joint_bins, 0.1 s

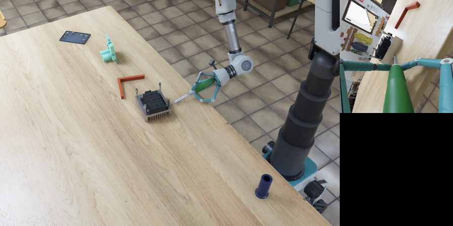R joints 21 62 -110 94 -62 -80 -30, 374 -371 30, 93 -16 -32, -32 7 -95, 21, tips 0 -18 165, 14 8 165, -14 8 165. Torso joints 485. Base. Camera 1102 575 1141, -38 -58 -72, -84 54 1

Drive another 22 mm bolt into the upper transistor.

128 128 128 127 127 129 128 8 128 128 128 128 128 128 128 128 128 128 128 128 128
